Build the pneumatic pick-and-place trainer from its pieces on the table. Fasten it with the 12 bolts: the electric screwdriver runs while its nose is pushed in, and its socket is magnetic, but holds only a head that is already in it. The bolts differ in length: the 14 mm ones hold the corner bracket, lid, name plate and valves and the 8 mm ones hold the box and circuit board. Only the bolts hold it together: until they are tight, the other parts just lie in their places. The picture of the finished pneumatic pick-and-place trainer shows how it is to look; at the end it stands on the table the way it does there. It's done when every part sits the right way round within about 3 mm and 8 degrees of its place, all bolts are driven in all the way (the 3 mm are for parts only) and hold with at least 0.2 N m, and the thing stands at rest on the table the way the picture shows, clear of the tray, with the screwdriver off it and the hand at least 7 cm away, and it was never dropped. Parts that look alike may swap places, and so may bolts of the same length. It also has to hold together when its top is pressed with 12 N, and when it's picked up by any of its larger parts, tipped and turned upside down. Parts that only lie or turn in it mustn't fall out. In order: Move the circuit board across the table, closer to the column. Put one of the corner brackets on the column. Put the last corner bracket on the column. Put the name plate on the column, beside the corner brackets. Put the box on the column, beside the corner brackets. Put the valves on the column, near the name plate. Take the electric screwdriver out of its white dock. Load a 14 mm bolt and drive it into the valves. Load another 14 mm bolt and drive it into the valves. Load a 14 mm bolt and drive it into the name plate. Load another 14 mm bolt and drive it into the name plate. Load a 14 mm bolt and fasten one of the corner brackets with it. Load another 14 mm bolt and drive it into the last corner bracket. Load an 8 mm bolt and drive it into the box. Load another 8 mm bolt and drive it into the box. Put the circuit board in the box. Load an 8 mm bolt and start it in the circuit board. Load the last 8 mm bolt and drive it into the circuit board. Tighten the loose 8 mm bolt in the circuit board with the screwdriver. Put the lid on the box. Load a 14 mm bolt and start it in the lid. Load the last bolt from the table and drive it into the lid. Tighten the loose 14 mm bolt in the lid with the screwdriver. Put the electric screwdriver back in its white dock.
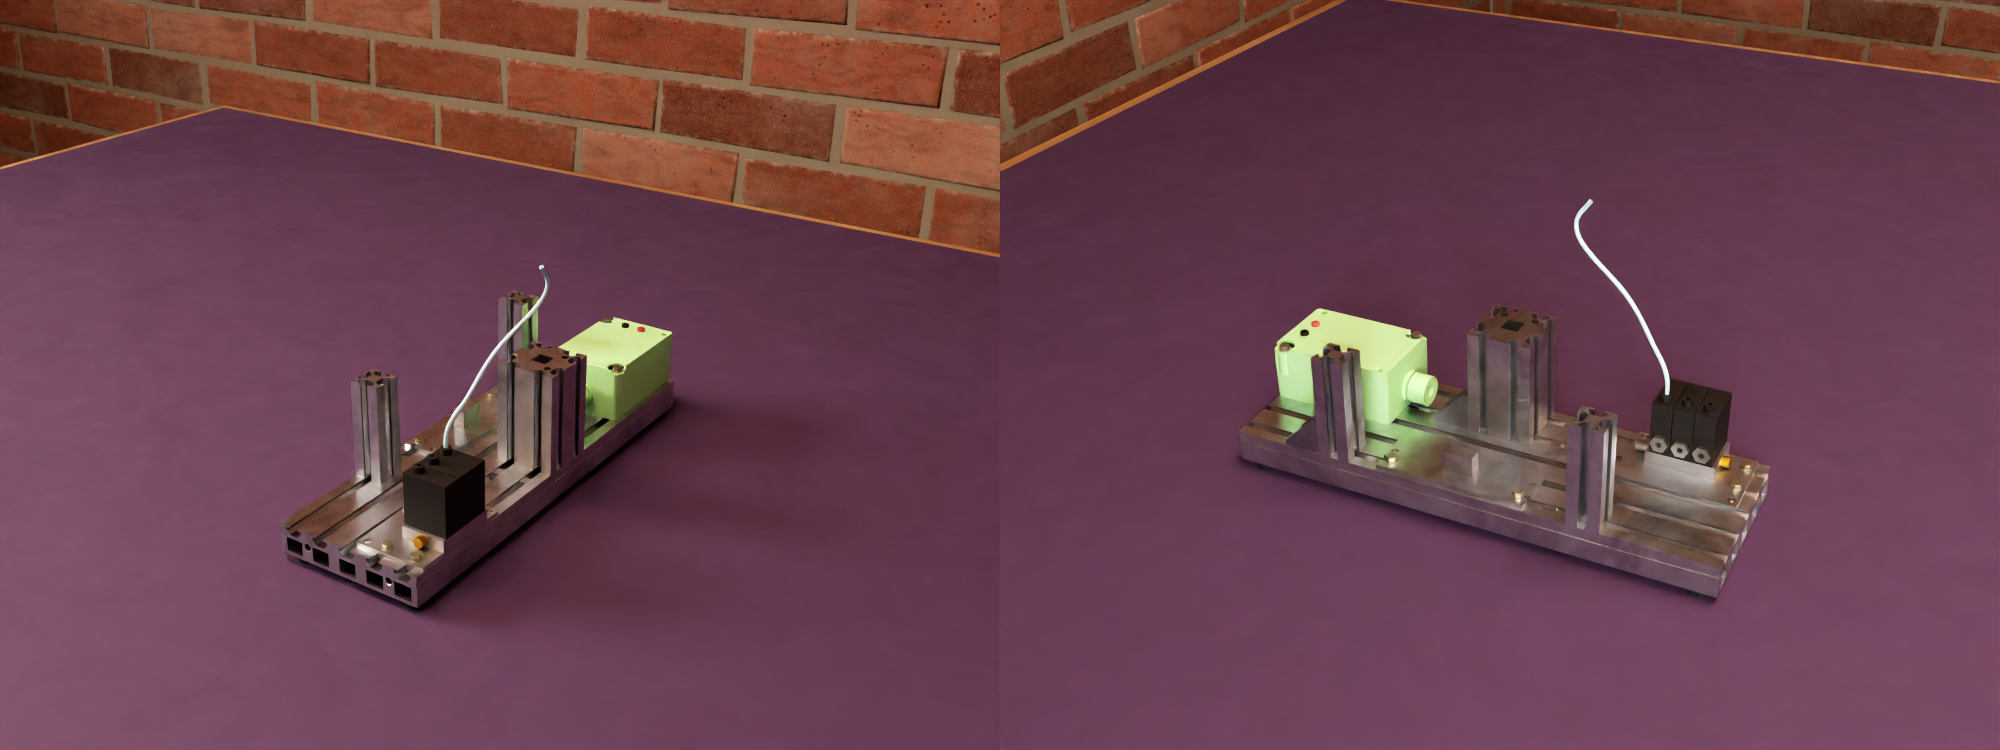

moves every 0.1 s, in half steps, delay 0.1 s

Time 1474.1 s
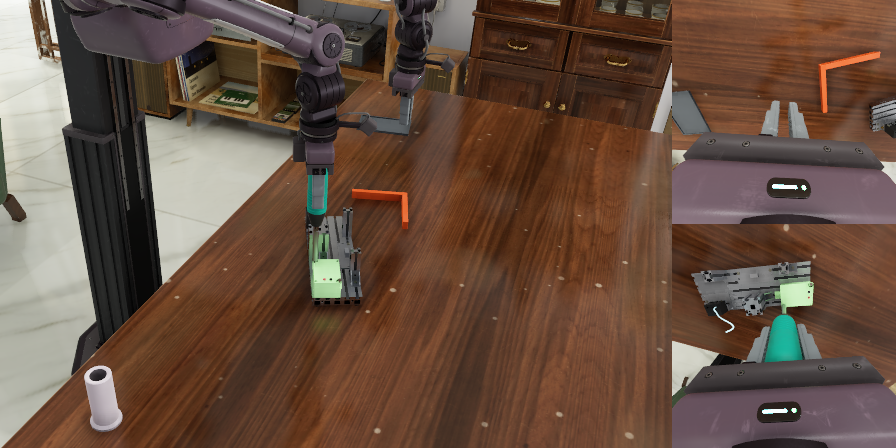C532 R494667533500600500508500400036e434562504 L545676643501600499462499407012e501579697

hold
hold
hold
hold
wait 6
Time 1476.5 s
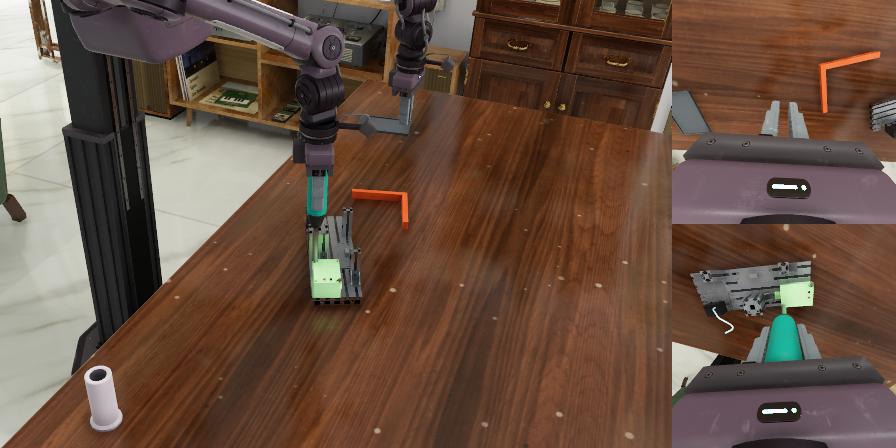C532 R494668533500600500508500400036e435563504 L544676643501600499462499407012e501579697

R496508498
hold
R497506500
hold
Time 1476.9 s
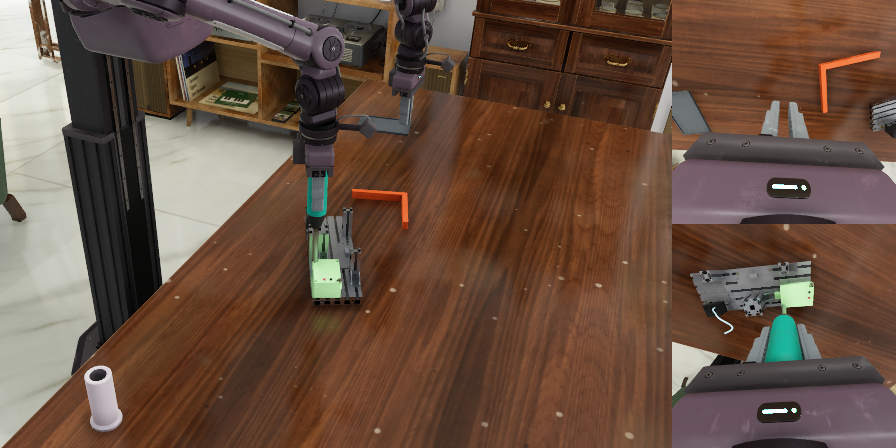C532 R494668533500600500508500400036e435563504 L544676644501600499462499407012e501579697

hold
hold
hold
hold
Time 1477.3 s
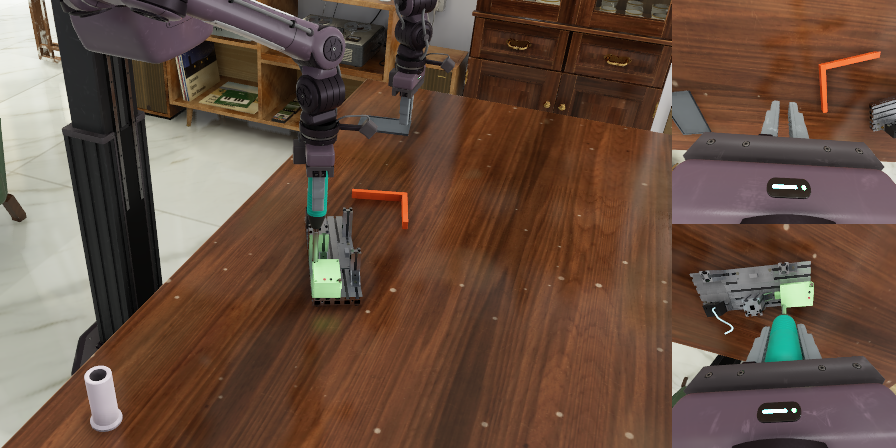C532 R494668533500600500508500400036e435563504 L545676643501600499462499407012e501579697

R497506500
R497508500
hold
hold
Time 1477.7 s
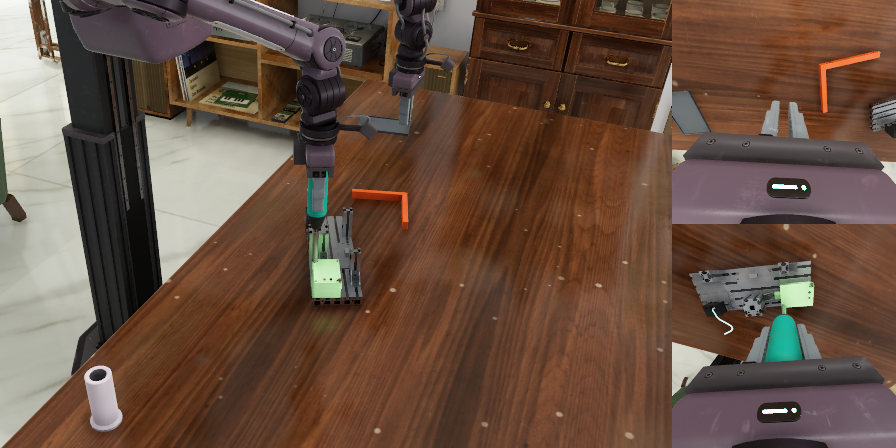C532 R494669533500600500508500400036e435563504 L544676643501600499462499407012e501579697

hold
hold
hold
hold
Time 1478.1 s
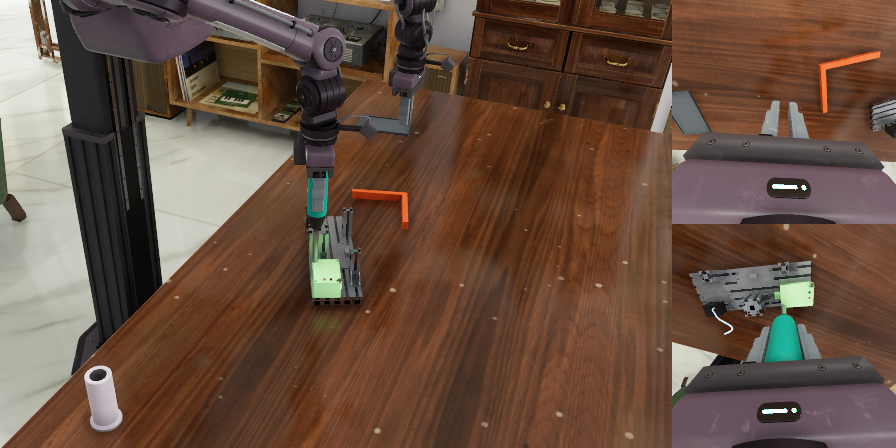C532 R494669533500600500508500400036e435563504 L545676643501600499462499407012e501579697

hold
hold
R494506500
hold
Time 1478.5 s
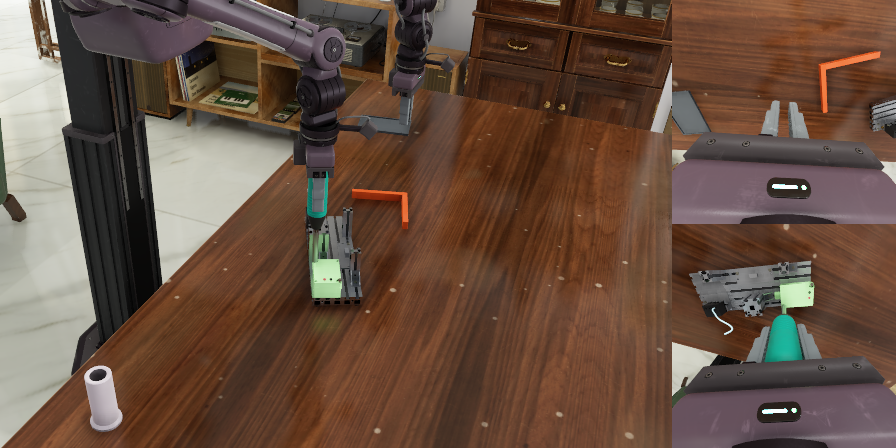C532 R494669533500600500508500400036e435563504 L545676643501600499462499407012e501579697

R496506498
hold
hold
R496508501
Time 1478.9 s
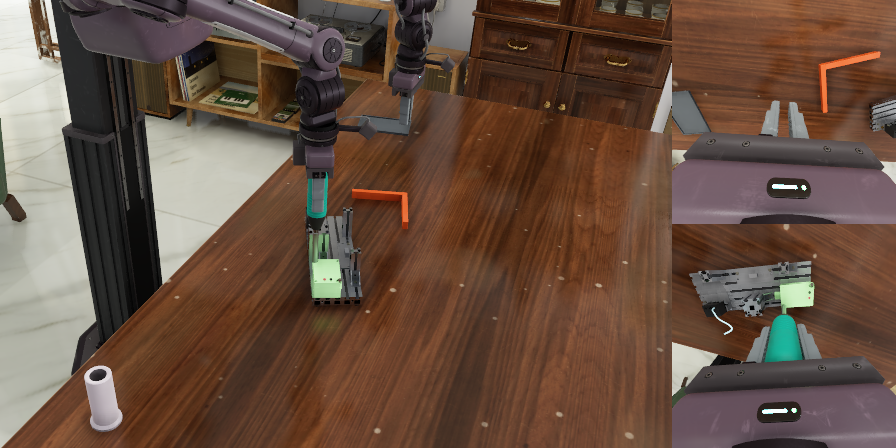C532 R494669533500600500508500400036e435563504 L545676643501600499462499407012e501579697

hold
hold
hold
hold
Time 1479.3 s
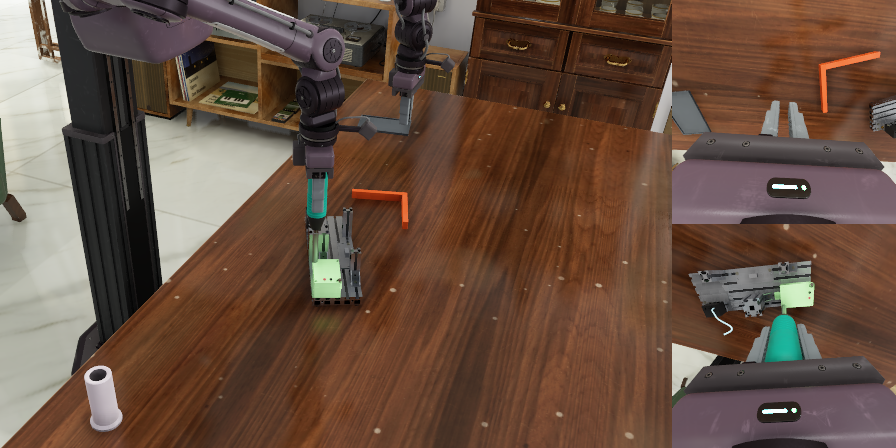C532 R494669534500600500508500400036e435563504 L545676643501600499462499407012e501579697

hold
hold
hold
hold
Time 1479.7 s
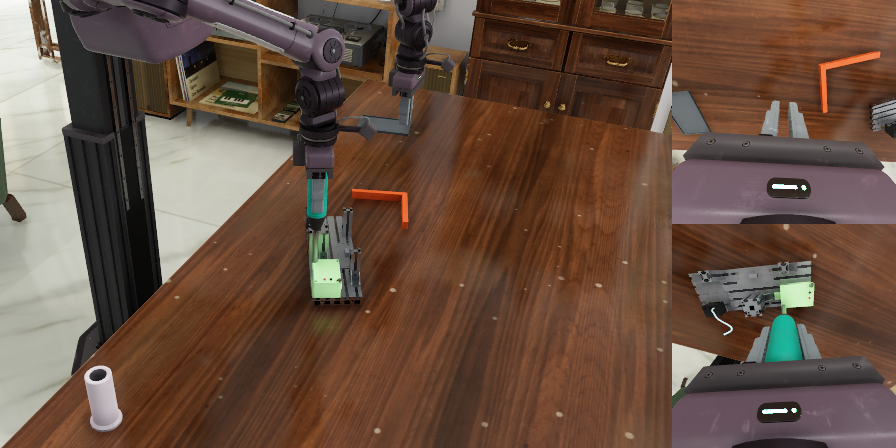C532 R494669534500600500508500400036e435563504 L545676643501600499462499407012e501579697

hold
hold
R494506500
hold
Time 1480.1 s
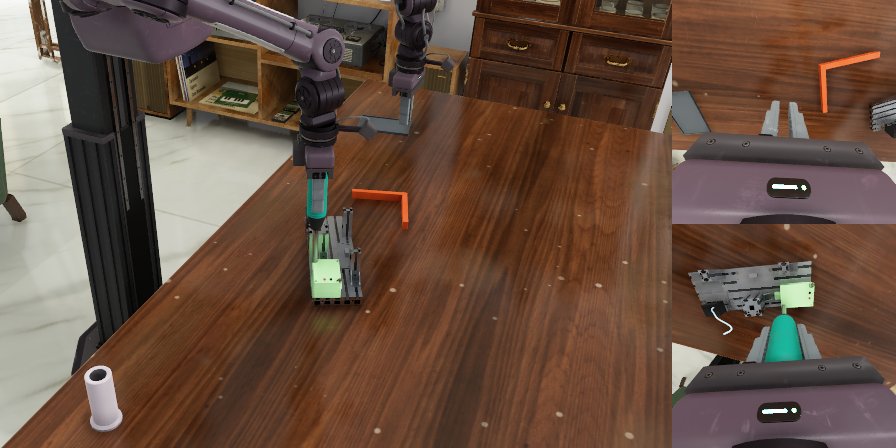C532 R494669534500600500509500400036e435563504 L545676643501600499462499407012e501579697

hold
R497508500
hold
hold
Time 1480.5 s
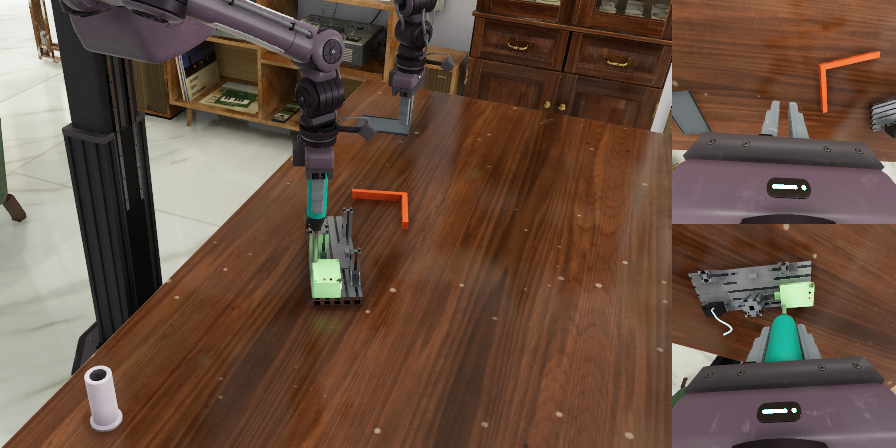C532 R494670533500600500508500400036e435563504 L544676643501600499462499407012e501579697

hold
hold
hold
hold
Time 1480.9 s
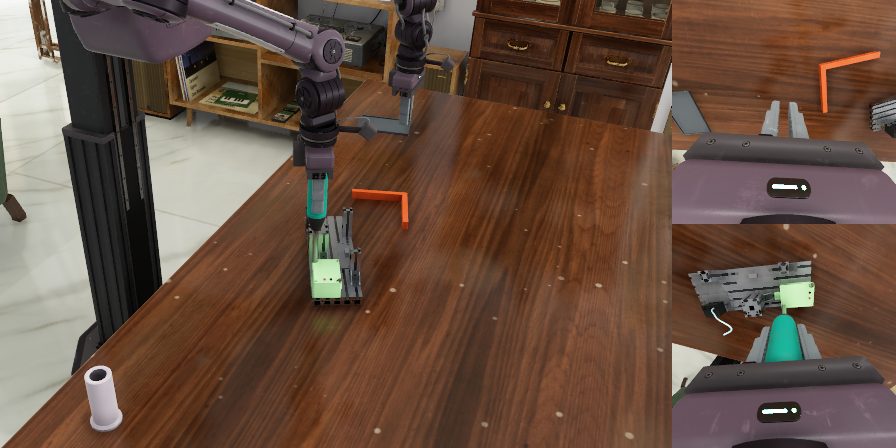C532 R494670533500600500508500400036e435563504 L545676643501600499462499407012e501579697

hold
hold
hold
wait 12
R496500498
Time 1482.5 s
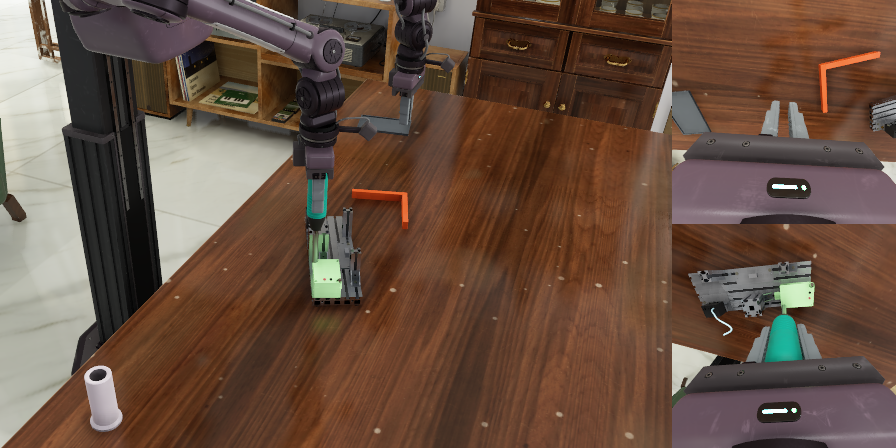C532 R494670533500600500508500400036e435563504 L545676643501600499462499407012e501579697

R496490498
R497480497
R500472494
R507466489500500500500
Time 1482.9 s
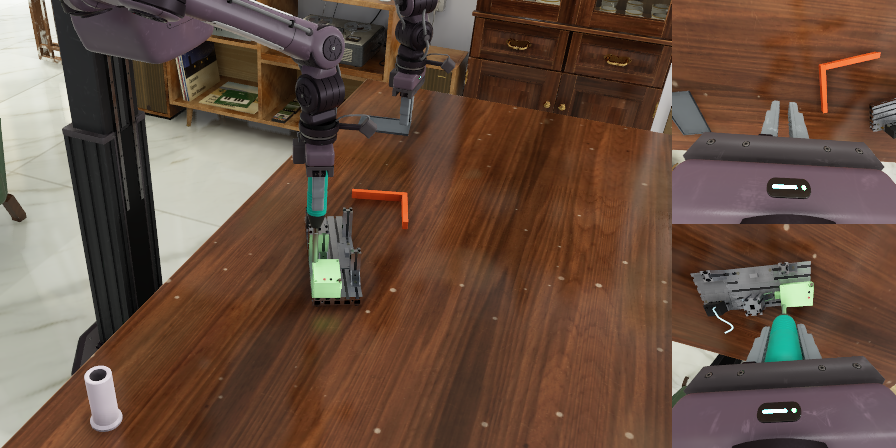C532 R494667533500600501508501400036e434563504 L545676643501600499462499407012e501579697

R514474483
R521482472
R527488464
R530492461
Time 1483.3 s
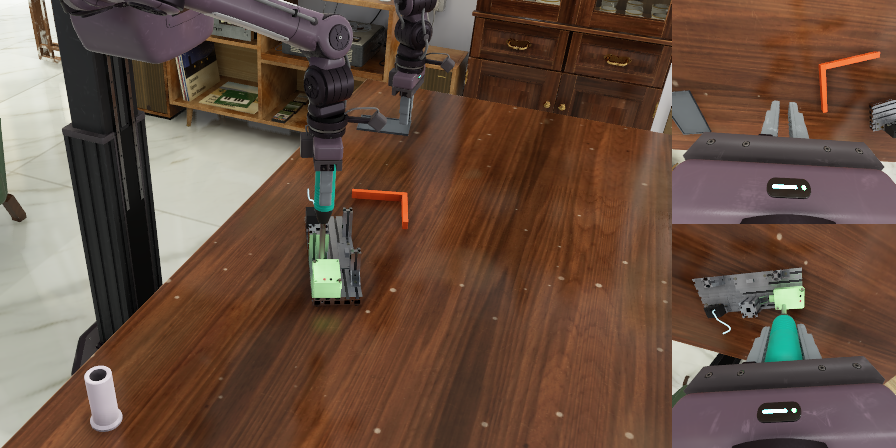C532 R498662528500600501508501400036e434560504 L545676643501600499462499407012e501579697

R528496462
R524500466e516520507
R518504472
R510510481
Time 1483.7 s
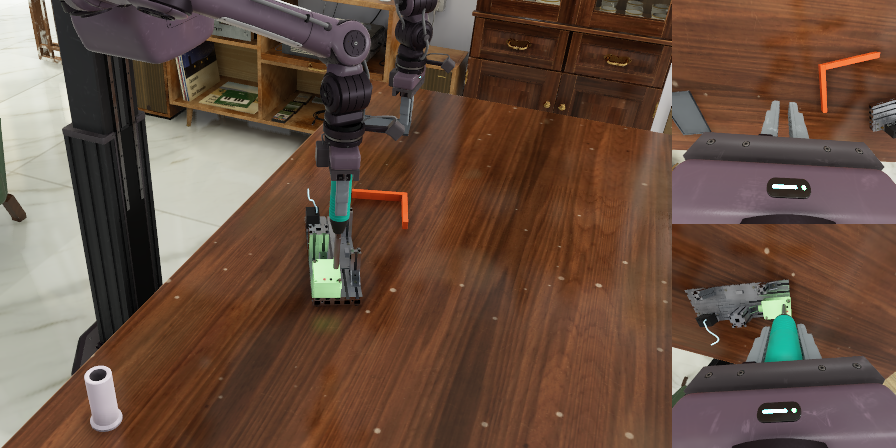C532 R504663520500600501508501400036e436562505 L545676643501600499462499407012e501579697

R503514492
R499510498
hold
hold
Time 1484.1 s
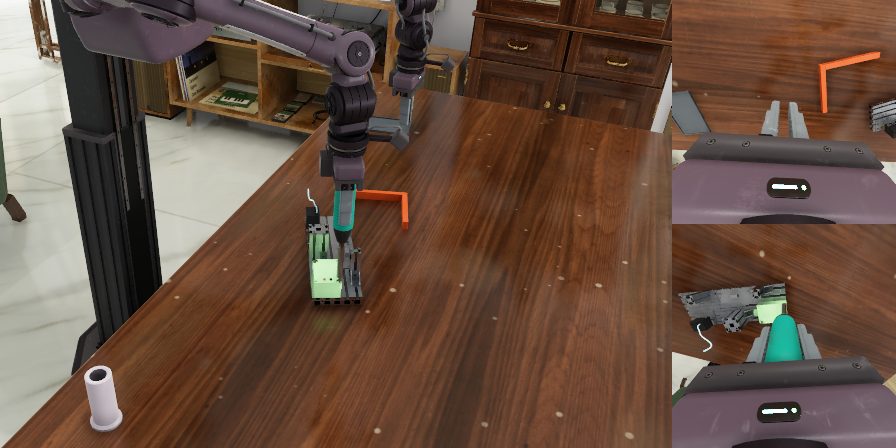C532 R506666518500600501508501400036e438565506 L545676643501600499462499407012e501579697

hold
hold
R497498500
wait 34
R497498500
R497502500
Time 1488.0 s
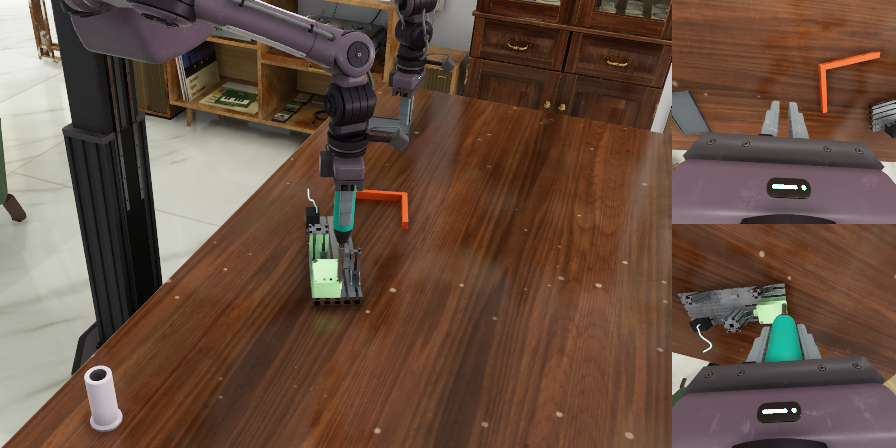C532 R506666518500600501508501400036e438565506 L545676643501600499462499407012e501579697

R497504500
R496502501
R496502501
R497504500
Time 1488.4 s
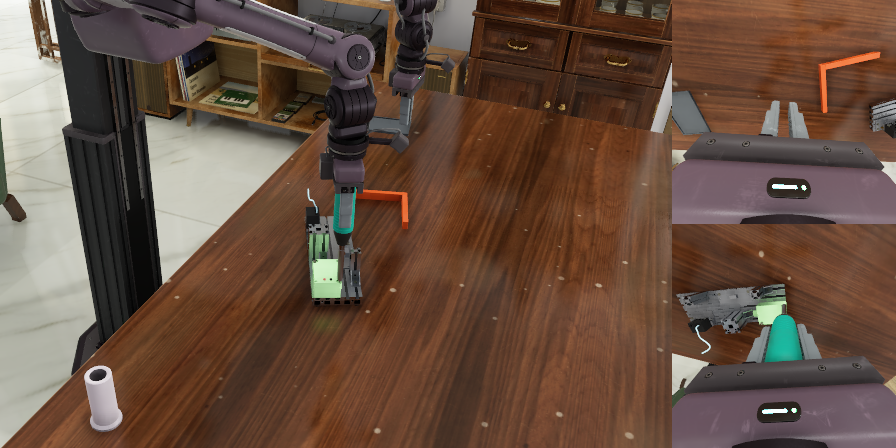C532 R506667518500600501508501400036e438565506 L545676643501600499462499407012e501579697

R497506500
R498506501
R498506501
hold
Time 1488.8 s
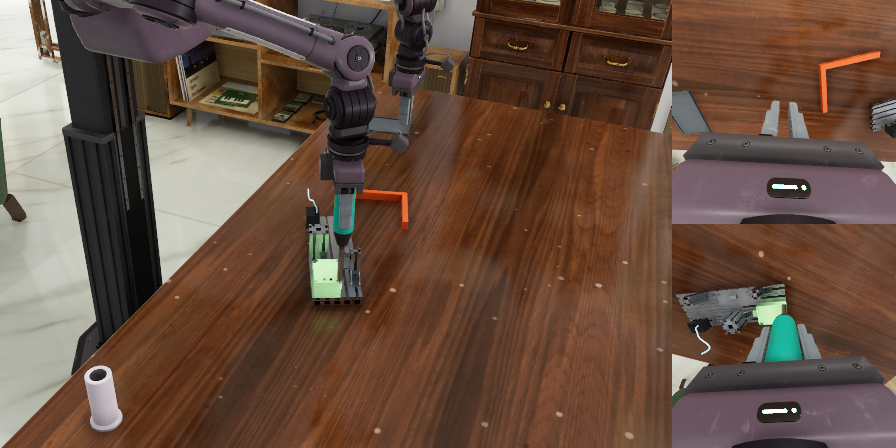C532 R506667518500600501508501400036e438566506 L544676643501600499462499407012e501579697

R496506501
hold
R497504500
R496506498
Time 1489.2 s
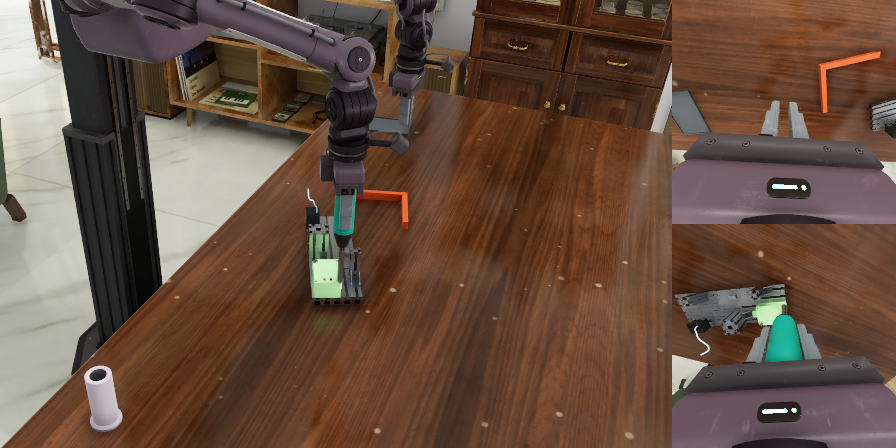C532 R506668518500600500508500400036e439566506 L545676643501600499462499407012e501579697

hold
R497506500
R497506500
R497506500
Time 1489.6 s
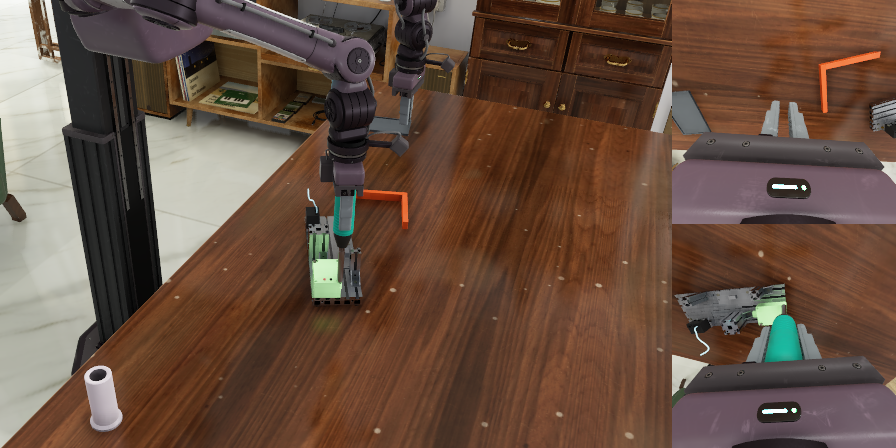C532 R506668518500600501508501400036e439566506 L545676643501600499462499407012e501579697

R498506501
R498508501
R497508503
R496506501
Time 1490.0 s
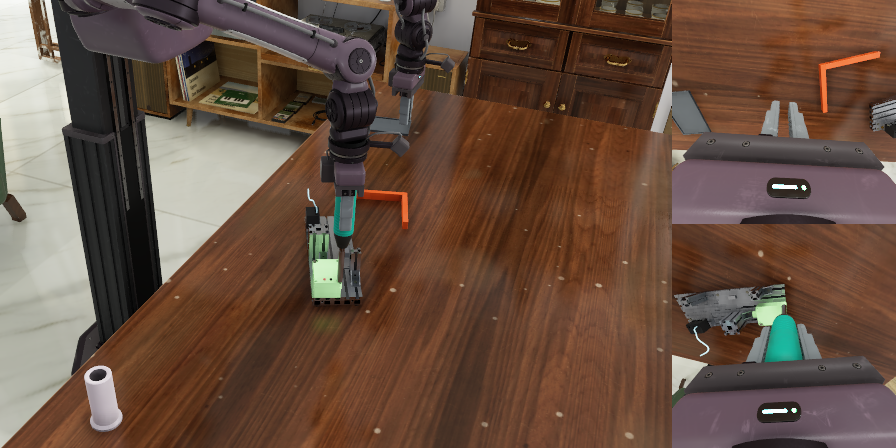C532 R506669518499600500508501400036e439566507 L544676643501600499462499407012e501579697

R496506501
hold
R497508500
hold
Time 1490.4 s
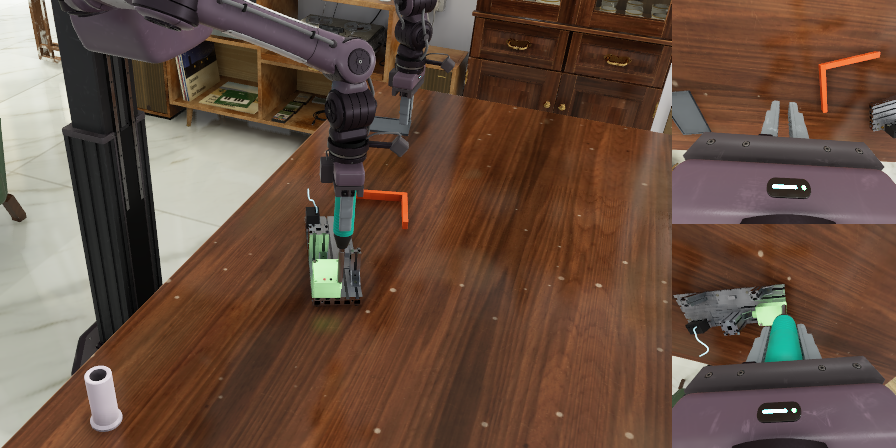C532 R506669518500600500508500400036e439566507 L545676643501600499462499407012e501579697

hold
hold
hold
hold
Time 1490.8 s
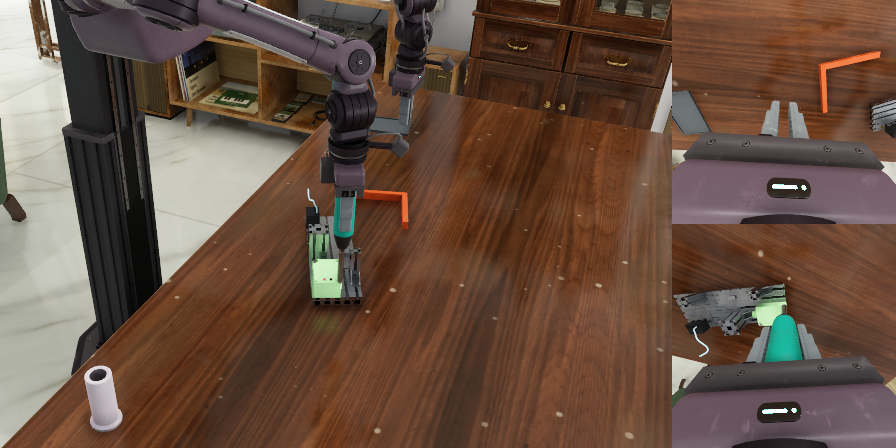C532 R506669518499600501508501400036e439567507 L545676643501600499462499407012e501579697

hold
hold
hold
hold
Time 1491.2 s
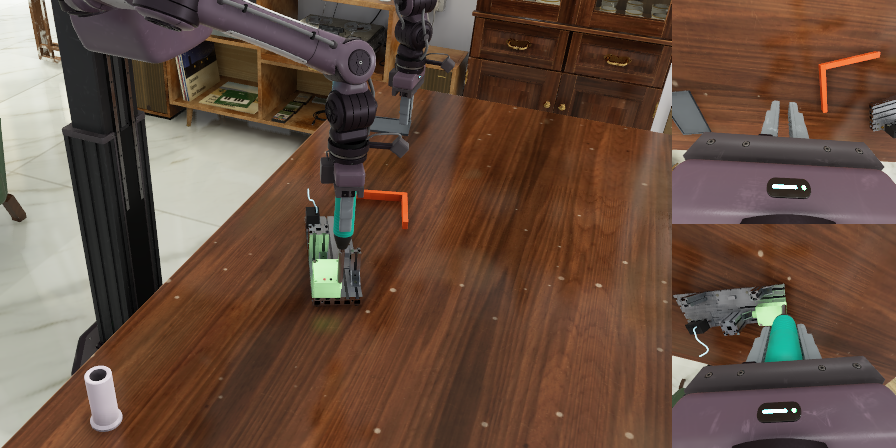C532 R506669518499600501508501400036e439567507 L545676643501600499462499407012e501579697

hold
R496506501
hold
hold
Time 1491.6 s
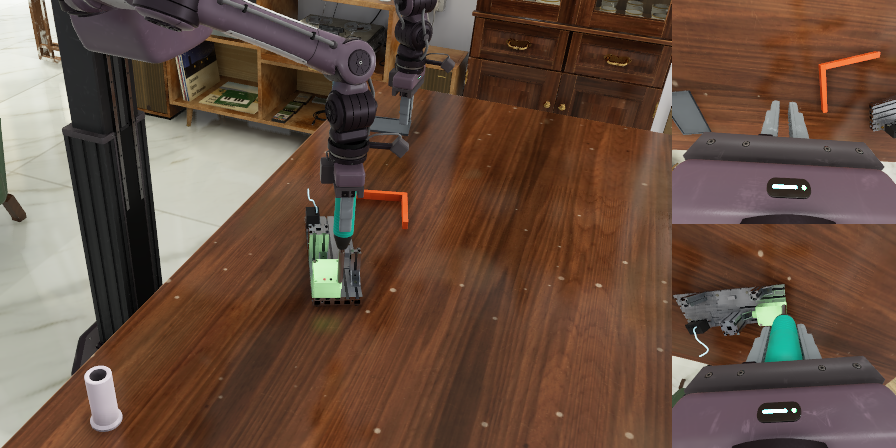C532 R506669518500600500508501400036e439567507 L545676643501600499462499407012e501579697

R497508503
R497508500
hold
hold
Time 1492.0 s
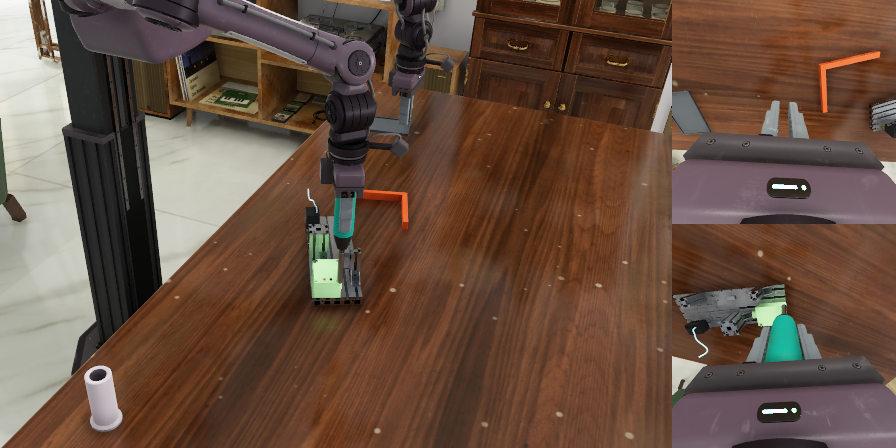C532 R506669518499600500508500400036e439567507 L544676643501600499462499407012e501579697

hold
hold
hold
hold
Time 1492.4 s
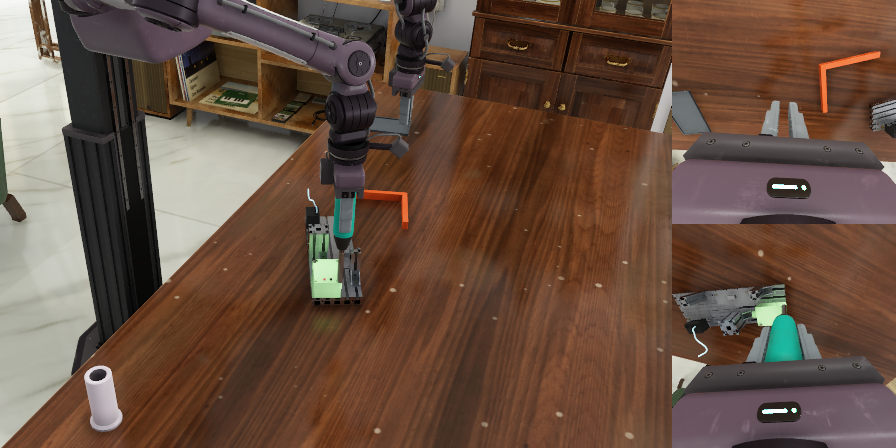C532 R506669518500600501509501400036e439567507 L544676643501600499462499407012e501579697

hold
hold
hold
R496508501
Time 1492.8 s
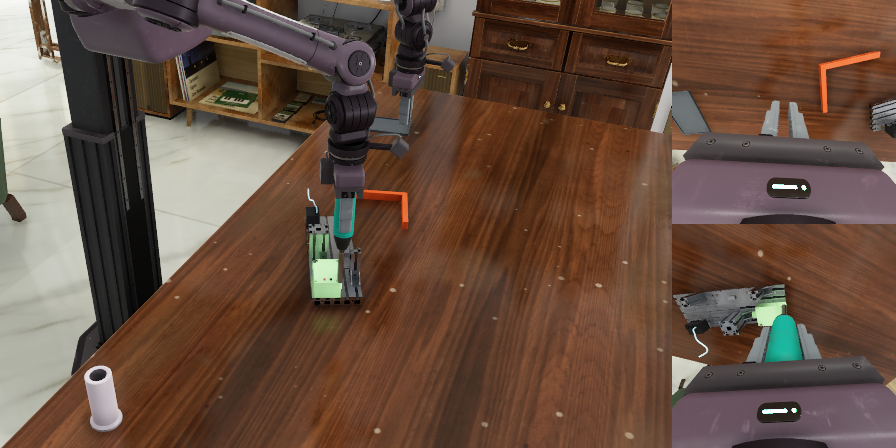C532 R506669518499600501508501400036e439567507 L545676643501600499462499407012e501579697

hold
hold
hold
hold
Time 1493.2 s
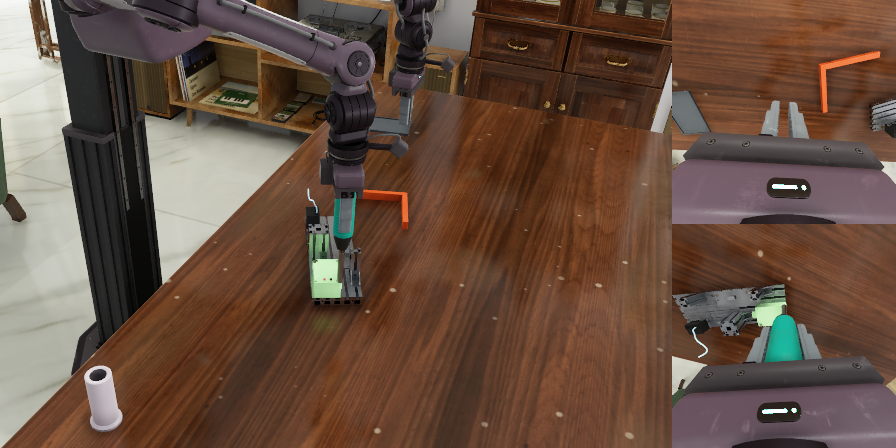C532 R506669518500600500508500400036e439567507 L544676643501600499462499407012e501579697

hold
hold
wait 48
R497504500
R497496500
